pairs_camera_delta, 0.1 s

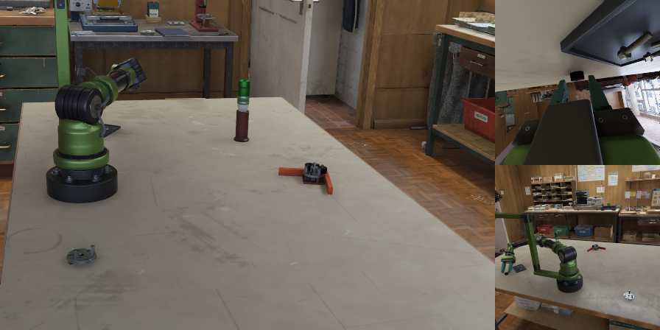R -561 -141 2085, -68 70 -23, 57 30 -76, 42. Camera 633, 5 -94 -34

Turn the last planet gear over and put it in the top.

position x=-2 y=+6 z=+1 rotation rx=+0.0 ry=-0.1 rz=+0.1
